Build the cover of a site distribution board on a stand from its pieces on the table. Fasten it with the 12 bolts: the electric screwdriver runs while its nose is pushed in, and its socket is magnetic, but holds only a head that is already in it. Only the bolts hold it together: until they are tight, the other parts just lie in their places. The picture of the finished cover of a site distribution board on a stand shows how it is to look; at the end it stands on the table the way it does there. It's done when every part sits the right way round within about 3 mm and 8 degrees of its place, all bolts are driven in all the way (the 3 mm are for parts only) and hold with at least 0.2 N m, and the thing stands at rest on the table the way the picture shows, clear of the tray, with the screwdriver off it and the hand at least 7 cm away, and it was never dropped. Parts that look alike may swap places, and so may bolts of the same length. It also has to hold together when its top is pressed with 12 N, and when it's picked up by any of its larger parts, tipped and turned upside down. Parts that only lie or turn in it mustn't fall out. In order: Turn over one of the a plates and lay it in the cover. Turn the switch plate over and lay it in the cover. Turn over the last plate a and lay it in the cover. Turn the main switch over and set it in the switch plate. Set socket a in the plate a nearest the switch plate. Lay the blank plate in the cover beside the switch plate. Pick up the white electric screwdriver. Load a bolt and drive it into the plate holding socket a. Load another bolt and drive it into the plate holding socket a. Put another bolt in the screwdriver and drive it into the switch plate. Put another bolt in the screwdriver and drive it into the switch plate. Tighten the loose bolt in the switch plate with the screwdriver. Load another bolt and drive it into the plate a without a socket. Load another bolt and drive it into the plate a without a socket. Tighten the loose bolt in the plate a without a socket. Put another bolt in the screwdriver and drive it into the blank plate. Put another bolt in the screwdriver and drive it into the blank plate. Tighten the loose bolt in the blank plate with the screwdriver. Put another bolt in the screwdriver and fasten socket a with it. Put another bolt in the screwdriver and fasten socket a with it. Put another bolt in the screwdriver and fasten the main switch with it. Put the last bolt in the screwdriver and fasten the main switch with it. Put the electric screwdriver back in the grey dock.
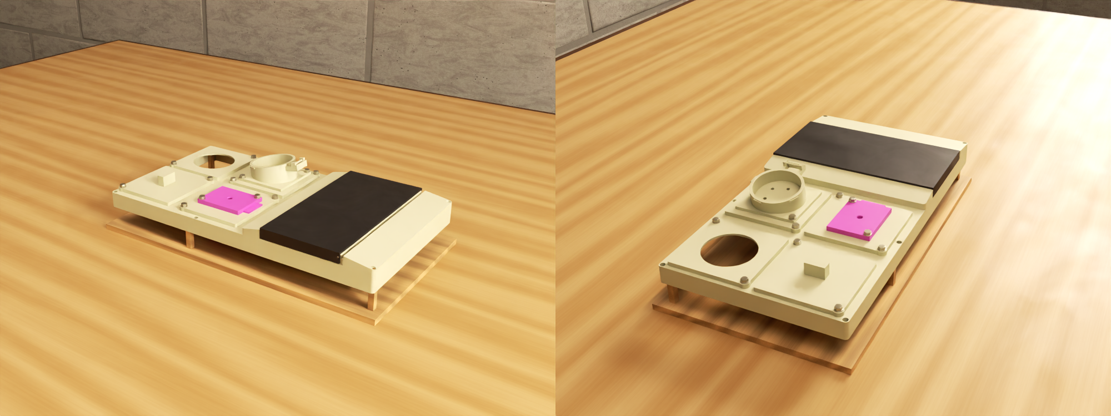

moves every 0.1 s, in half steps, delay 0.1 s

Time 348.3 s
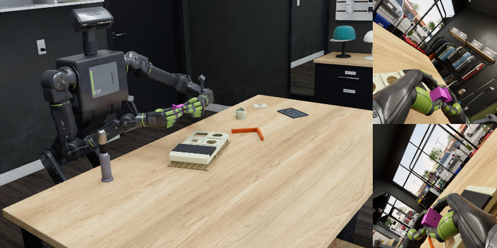C519 R481639701586491550550497413031t515519624i523564626m506566625r490540566l479539559e360679702 L487638706415506447447503585022t515473624i524435625m506435625r490457556l478458551e484638820

Rm500496500
Rm500496500
Rm500495500
Rt500505499i499497499m500499499r500500499
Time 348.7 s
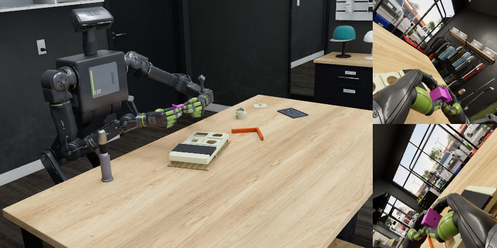C519 R481639701586491550550497413029t515519624i524564626m507562626r490540566l479539559e360679702 L487638706415506447447503585022t515473624i524435625m506435625r490457556l478458551e484638820

Rm500500499r500500498l500500499
Rt500505500l500500498 Li500505499
Rt500503500r500500498
Rm500498499 Lt501490497
Rl500500499 Lt500495499i499502499m500502499e493510497
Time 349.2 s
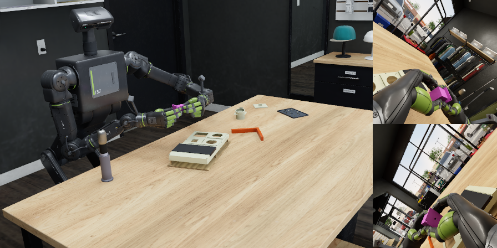C519 R481639701586491550550497413027t515520624i524563625m507563625r490540564l479539558e360679703 L487638706415506447447502585022t515473624i524435625m506435625r490457556l478458551e484638820

L500500500t500501500i499500500m500499500
Ri500499500 L500500500t500503500i500497500m500497500
Rr500500499 Lt500504500i500495500m500496500
Lt500509500i500490500m500491500r500501502l500501501
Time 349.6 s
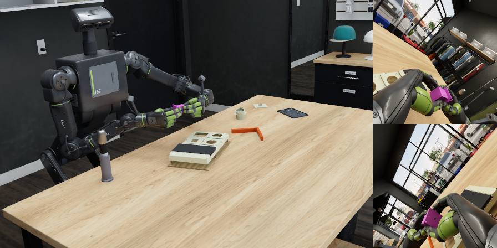C519 R481639701586491550550497413028t515520624i524563625m507562625r490540563l479539557e360678703 L488638706415506447447503585027t515475624i524434625m506433625r490457556l478458551e483639819

Ri500498500 Lt500507500r500502506l500502505
Lt500504500r500502504l500501504
Lr500503504l500501503
Lr500502504l501502503
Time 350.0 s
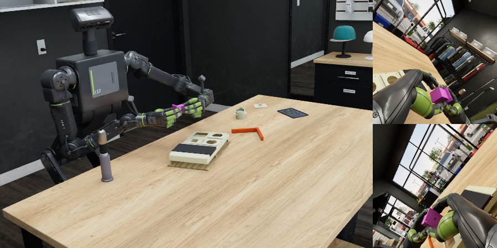C519 R481639701586491550550497413027t515520624i524563626m507562625r490540562l479539557e359678703 L488638706415506447447502585042t515482624i524424625m506425625r490459560l478460555e483639819

Rm499499500
L501498502l501501502
L506498506r500500502l500500501e494510499
L517498513
